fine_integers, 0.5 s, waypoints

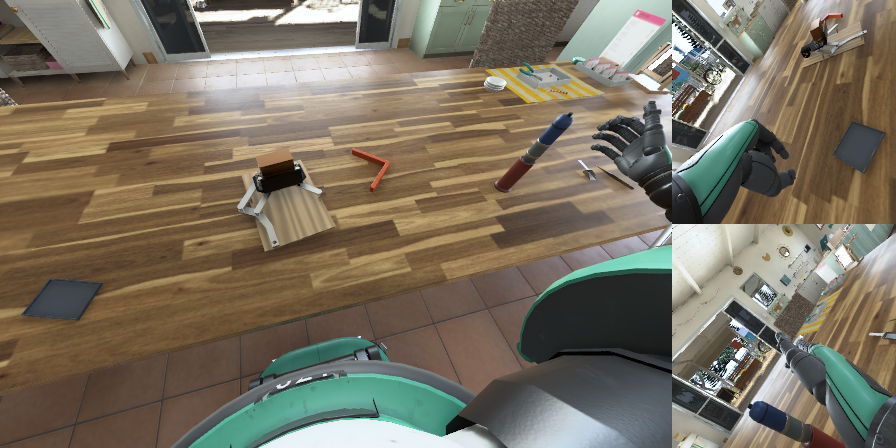R 431 -710 223, 86 52 -1, 52 -86 0, 0, tips 64 96 80, 23 81 105, 5 84 111, -13 78 106, -32 69 91. L 457 597 193, 0 1 -100, -72 69 1, 7, tips 14 -31 124, 15 -63 125, 7 -44 74, -10 -40 66, -21 -39 59. Base. Head -14 49. Camera 135 -19 506, 52 -16 -84, -24 -97 3
43079,-71010,22307,-19233,-5345,-19036,0,6427,9550,7984,2318,8052,10533,463,8417,11141,-1314,7842,10552,-3178,6901,9147,45673,59730,19258,-12309,28862,174,700,1450,-3118,12425,1541,-6285,12506,670,-4351,7375,-984,-4033,6591,-2115,-3877,5927,0,0,0,-2448,8536

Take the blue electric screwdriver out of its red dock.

49534,-65666,22314,-19231,-5329,-19052,0,6428,9558,7976,2322,8057,10528,460,8402,11136,-1274,7807,10622,-3182,6904,9142,45679,59755,19241,-12303,28869,168,715,1461,-3100,12428,1540,-6273,12502,668,-4359,7375,-986,-4036,6597,-2072,-3897,5855,-2,-2,-5,-2437,8536
